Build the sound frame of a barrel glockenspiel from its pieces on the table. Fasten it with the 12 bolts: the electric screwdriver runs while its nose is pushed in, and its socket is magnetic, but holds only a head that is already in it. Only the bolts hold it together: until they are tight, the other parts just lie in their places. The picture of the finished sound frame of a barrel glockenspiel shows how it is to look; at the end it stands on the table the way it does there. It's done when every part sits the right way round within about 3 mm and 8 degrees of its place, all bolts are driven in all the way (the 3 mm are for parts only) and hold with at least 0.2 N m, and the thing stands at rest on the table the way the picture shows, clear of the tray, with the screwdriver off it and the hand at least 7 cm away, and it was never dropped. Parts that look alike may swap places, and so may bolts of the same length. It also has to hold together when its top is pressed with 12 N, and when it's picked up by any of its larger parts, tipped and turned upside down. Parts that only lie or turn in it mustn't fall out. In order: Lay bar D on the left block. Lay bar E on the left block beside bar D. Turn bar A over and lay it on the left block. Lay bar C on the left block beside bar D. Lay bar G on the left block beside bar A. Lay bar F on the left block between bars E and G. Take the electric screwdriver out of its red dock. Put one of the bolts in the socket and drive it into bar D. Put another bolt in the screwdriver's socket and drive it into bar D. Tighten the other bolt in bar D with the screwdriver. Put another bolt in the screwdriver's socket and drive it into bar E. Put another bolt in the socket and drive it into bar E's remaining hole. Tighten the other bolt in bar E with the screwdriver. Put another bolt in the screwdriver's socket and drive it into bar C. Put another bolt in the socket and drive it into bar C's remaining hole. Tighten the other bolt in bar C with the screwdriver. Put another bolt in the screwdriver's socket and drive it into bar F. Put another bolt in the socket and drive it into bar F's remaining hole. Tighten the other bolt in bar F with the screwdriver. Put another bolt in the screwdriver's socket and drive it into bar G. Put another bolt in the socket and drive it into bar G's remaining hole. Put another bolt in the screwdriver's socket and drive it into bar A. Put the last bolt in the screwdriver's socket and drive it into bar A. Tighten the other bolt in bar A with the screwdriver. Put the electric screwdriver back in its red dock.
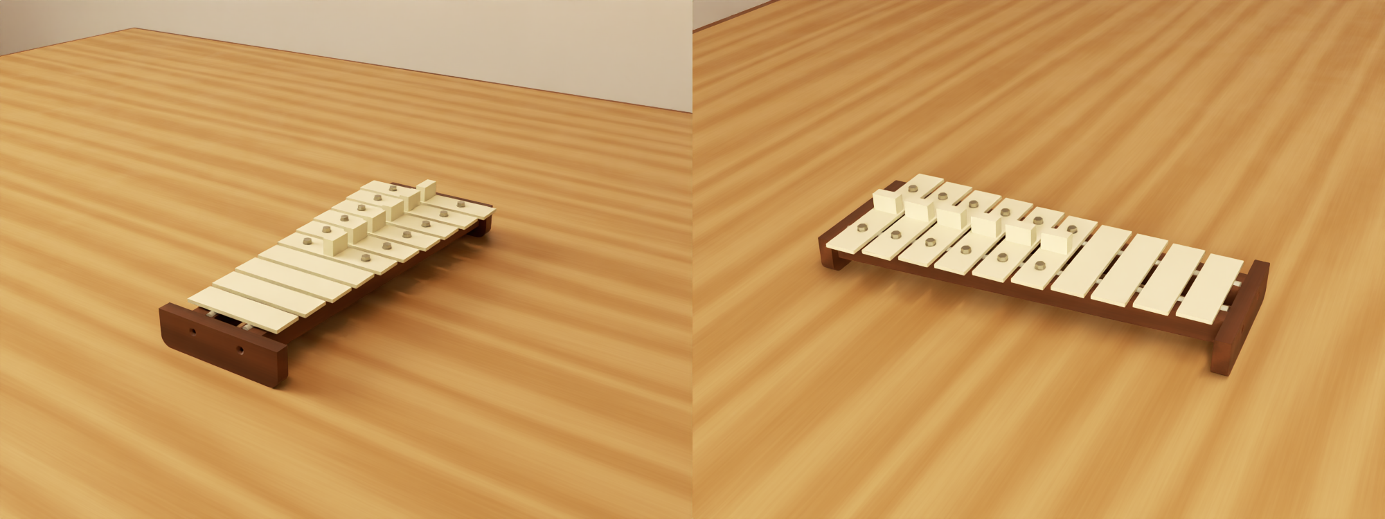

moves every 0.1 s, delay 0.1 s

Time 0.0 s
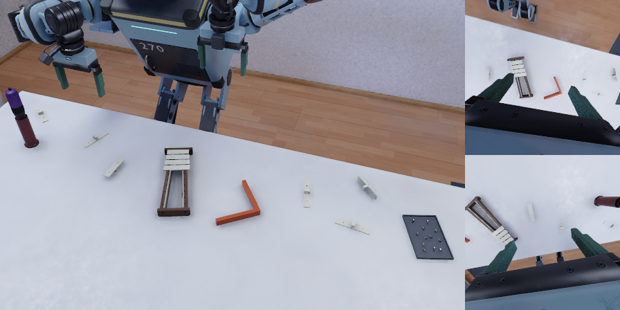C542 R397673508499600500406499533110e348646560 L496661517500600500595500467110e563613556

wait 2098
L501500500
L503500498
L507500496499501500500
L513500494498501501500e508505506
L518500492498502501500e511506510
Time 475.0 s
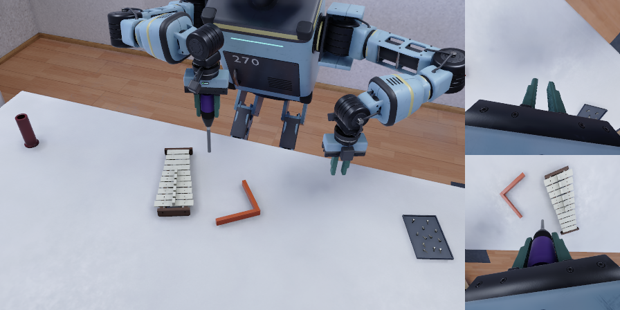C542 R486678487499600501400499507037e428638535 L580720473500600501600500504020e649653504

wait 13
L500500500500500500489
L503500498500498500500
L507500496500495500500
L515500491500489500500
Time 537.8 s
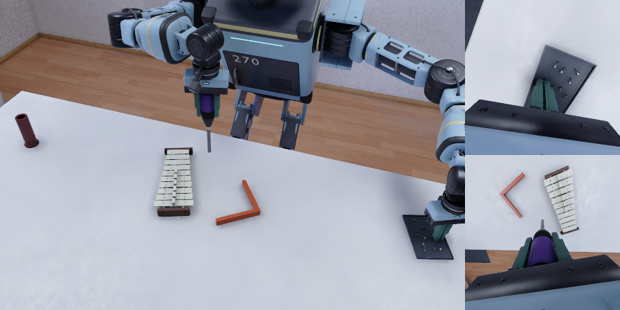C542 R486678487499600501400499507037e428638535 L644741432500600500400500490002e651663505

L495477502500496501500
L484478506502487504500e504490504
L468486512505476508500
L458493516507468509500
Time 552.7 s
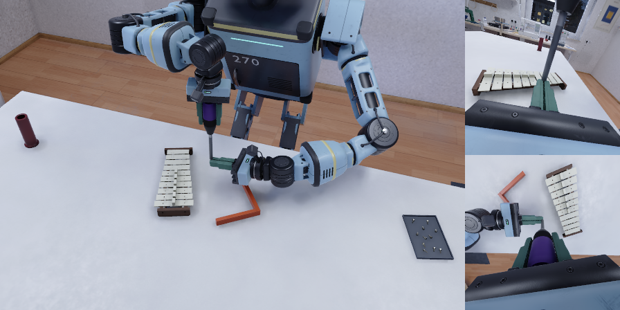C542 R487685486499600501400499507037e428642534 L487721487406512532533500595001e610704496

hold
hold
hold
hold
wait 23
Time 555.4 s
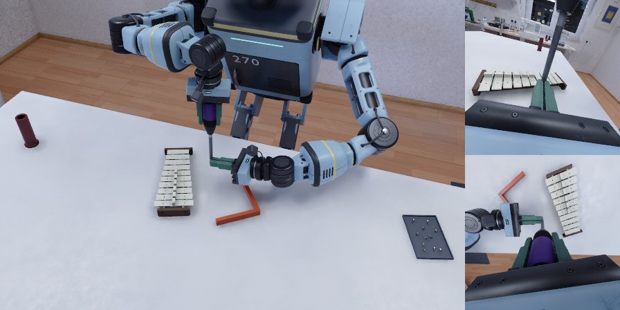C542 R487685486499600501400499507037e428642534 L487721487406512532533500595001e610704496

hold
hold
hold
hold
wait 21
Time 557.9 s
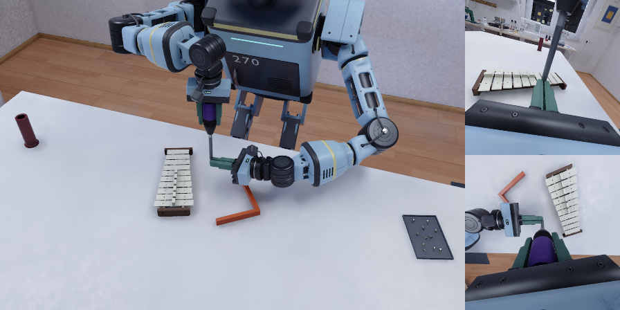C542 R487685486499600501400499507037e428642534 L487721487406512532533500595001e610704496

hold
hold
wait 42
L500500500500500500516
hold
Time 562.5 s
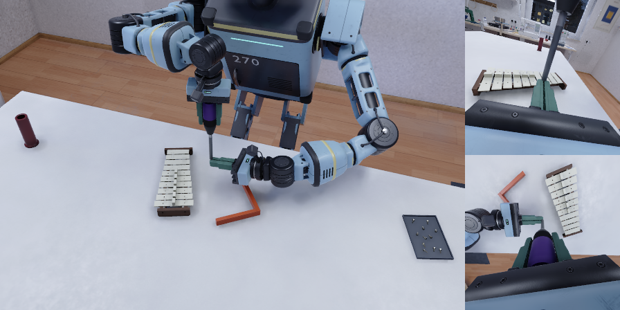C542 R487685487499600501400499507037e428642534 L487721487406512532533500595005e610704496

hold
hold
L501500500
L506501499
R499499498 L508501498499500499500
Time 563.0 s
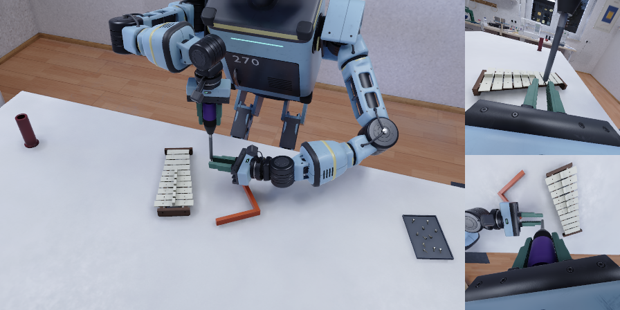C542 R487685487499600501400499507037e428642534 L487721487406512532533500595017e611704496

R496500495 L503501501498502495500
R492502491 L495501506495505490500
R485504484 L486502511493507486500
R479505477499500500500 L480502515492507484500
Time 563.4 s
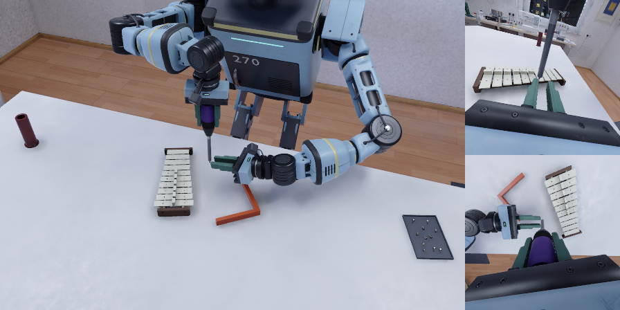C542 R485685484499600502400499507037e429643533 L487722488410524536537501593017e608695490

R474507470 L475503519491507483500
R470508468 L471506521492507484483
R472508471 L466508523493507486500
R479509477 L465509524493506487500e446470493
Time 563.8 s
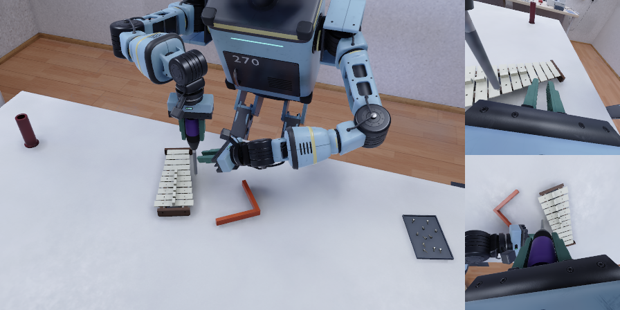C542 R473689471499600501400499507037e430646532 L475724496423548541547501588008e590681482

R487512485e502503498 L466508525494505488500
R494514494499500500500 L470507522495504490500e452479504
R498512498e498506500 L477507518496503492500
R500506499 L484506511497502496500
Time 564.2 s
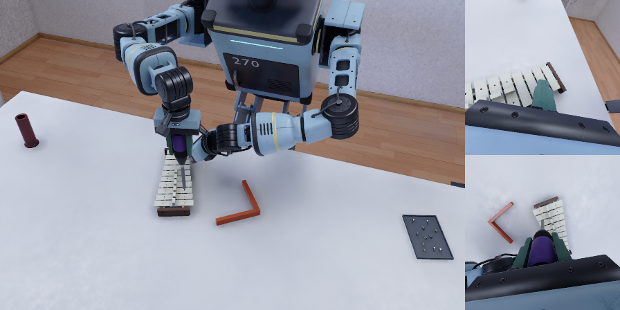C542 R468694465499600500400499507037e430647531 L460727506435564542554500584000e569671482

R500508501 L493515508499501497500
R501500499 L496510502
R501502500 L500511501e497505504
R500502500 L500509500
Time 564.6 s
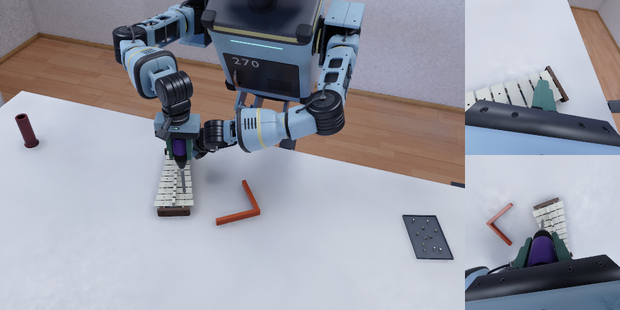C542 R468698465499600500400499507037e430649531 L457732509438567542555499583000e565674484

L500507500
L501508501
hold
L501509500
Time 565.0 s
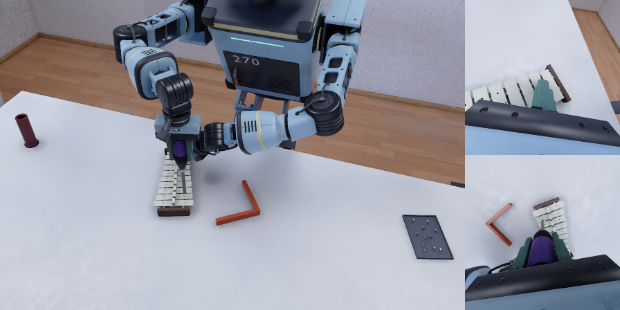C542 R468698465499600500400499507037e430649531 L457733509437566542555500584000e565675484

hold
L502509500499501498500
hold
hold
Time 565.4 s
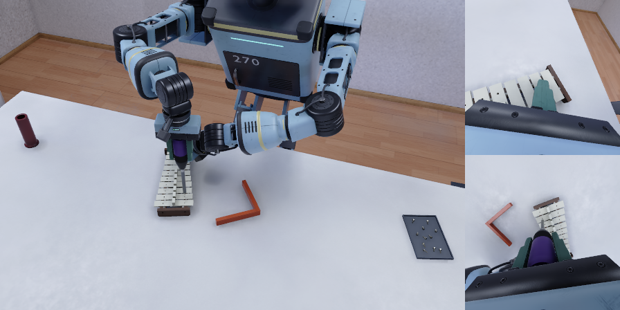C542 R468698465499600500400499507037e430649531 L457733509437566542555500583000e565675484

hold
hold
hold
hold
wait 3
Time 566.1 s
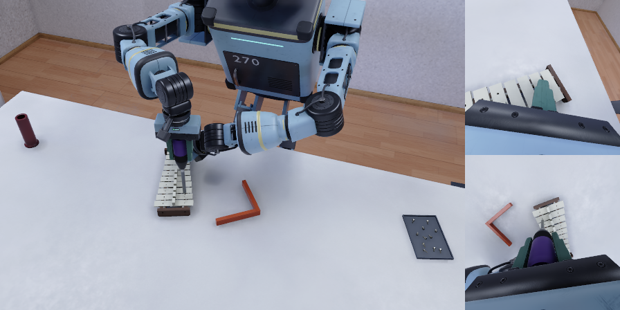C542 R468698465499600500400499507037e430649531 L457733509437566542555500583000e565675484

hold
hold
hold
hold
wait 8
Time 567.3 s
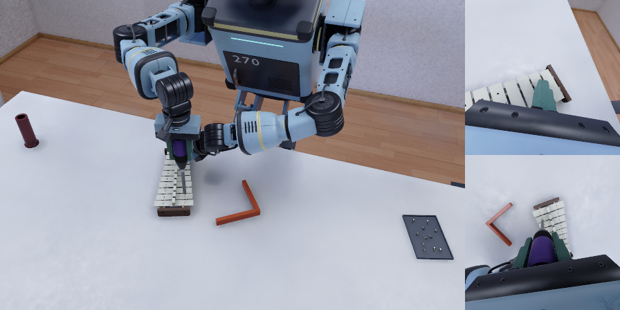C542 R468698465499600500400499507037e430649531 L457733509437566542555500583000e565675484

hold
hold
hold
hold
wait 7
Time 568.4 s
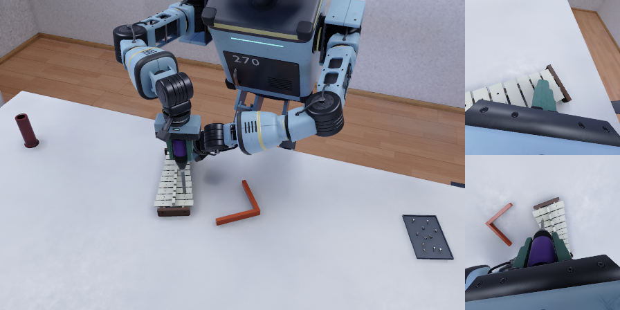C542 R468698465499600500400499507037e430649531 L457733509437566542555500583000e565675484

hold
hold
hold
hold
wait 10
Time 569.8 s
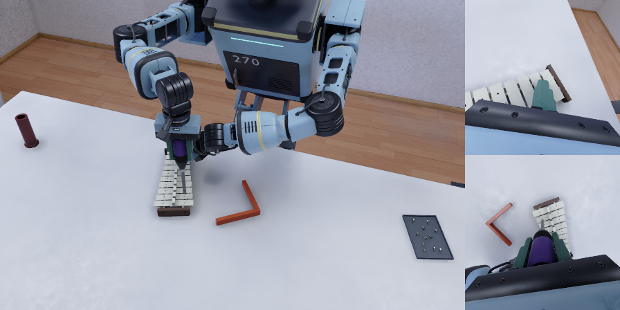C542 R468698465499600500400499507037e430649531 L457733509437566542555500583000e565675484

hold
hold
hold
hold
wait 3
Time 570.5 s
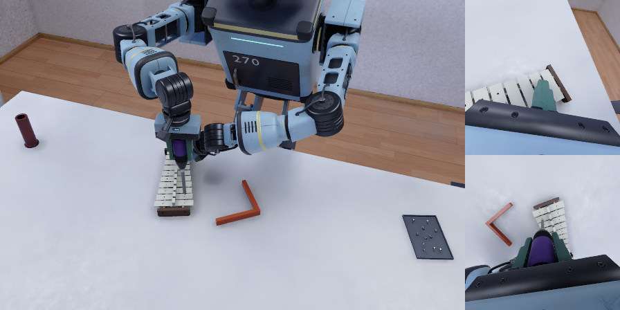C542 R468698465499600500400499507037e430649531 L457733509437566542555500583000e565675484

hold
hold
hold
hold
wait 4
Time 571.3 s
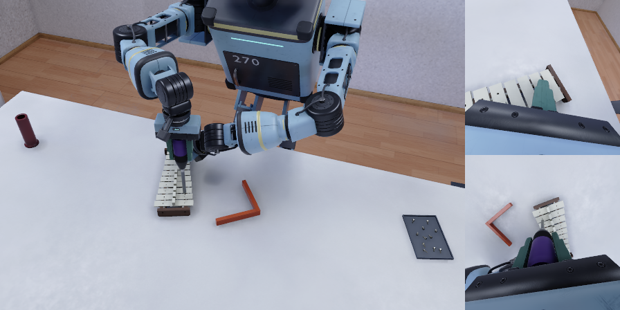C542 R468698465499600500400499507037e430649531 L457733509437566542555500583000e565675484

R500500499
R499501497
R499502496
hold
hold
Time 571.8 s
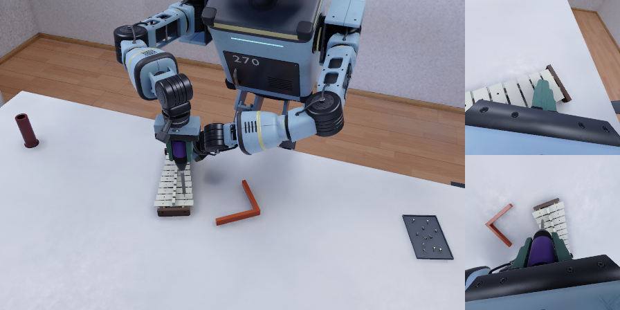C542 R468699464499600500400499507037e431649531 L457733509437566542555500583000e565675484

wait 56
R499501500
R499502500
R500502500
R500501500
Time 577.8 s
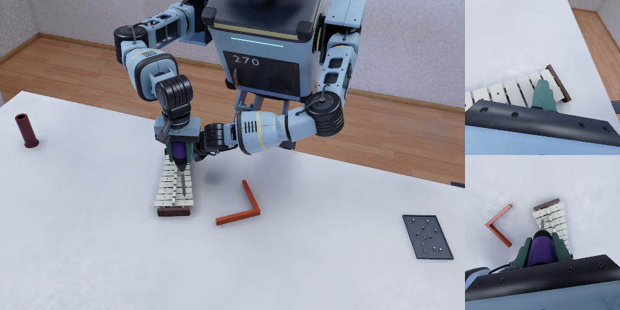C542 R468699464499600500400499507037e431649531 L457733509437566542555500583000e565675484

hold
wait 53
R499500499
hold
hold
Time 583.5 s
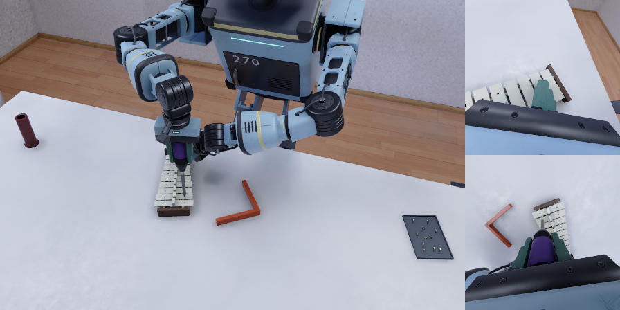C542 R468700464499600500400499507037e431650531 L457733509437566542555500583000e565675484

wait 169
R500500499
hold
hold
hold
hold
hold
hold
hold
hold
hold
hold
hold
hold
hold
hold
hold
hold
hold
hold
hold
hold
hold
hold
hold
hold
hold
hold
hold
hold
hold
hold
hold
hold
hold
hold
hold
hold
hold
hold
hold
hold
hold
hold
hold
hold
hold
hold
hold
hold
hold
hold
hold
hold
hold
hold
hold
hold
hold
hold
hold
hold
R500501500
R500502500
R499502499
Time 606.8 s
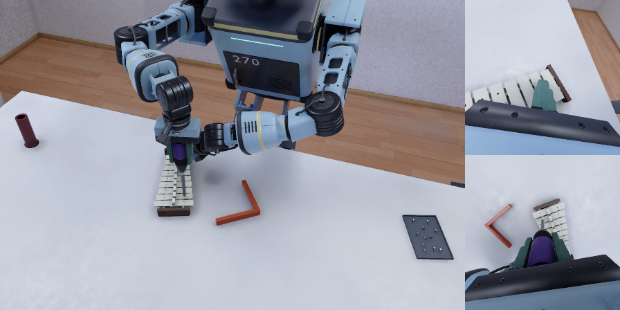C542 R468700464499600500400499507037e431650531 L457733509437566542555500583000e565675484

hold
hold
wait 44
R500500500
R500498501
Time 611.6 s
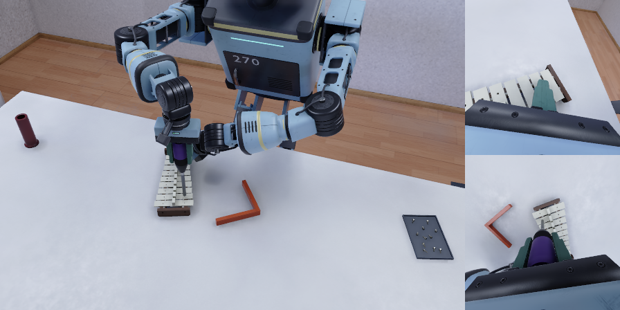C542 R468700464499600500400499507037e431650531 L457733509437566542555500583000e565675484

hold
hold
hold
hold
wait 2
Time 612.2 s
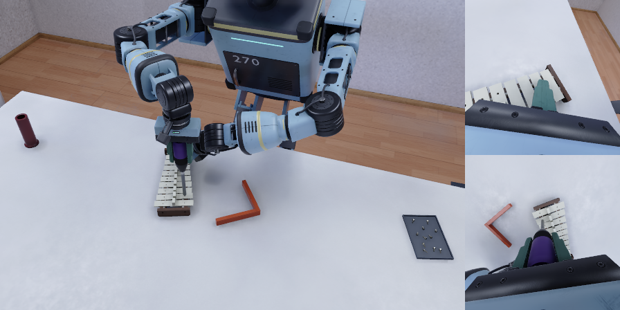C542 R468700464499600500400499507037e430650531 L457733509437566542555500583000e565675484

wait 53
R499500499
hold
R499500498
hold
hold
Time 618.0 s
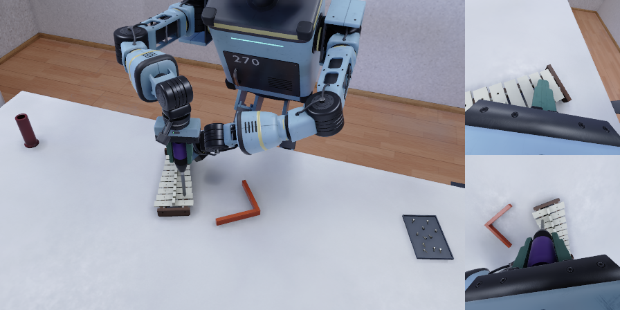C542 R468700464499600500400499507037e431650531 L457733509437566542555500583000e565675484

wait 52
R500500500
R500502500
hold
hold
hold
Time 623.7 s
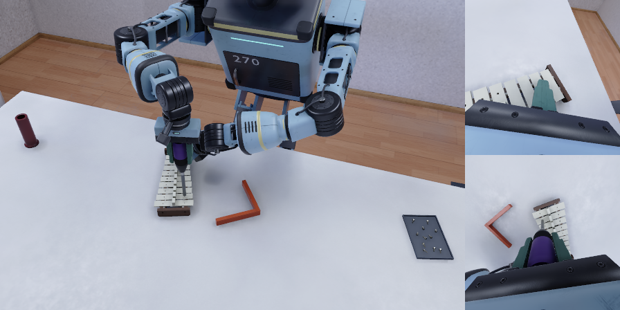C542 R468700464499600500400499507037e431650531 L457733509437566542555500583000e565675484

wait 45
R499499500
R500498500
R500498500
hold
hold
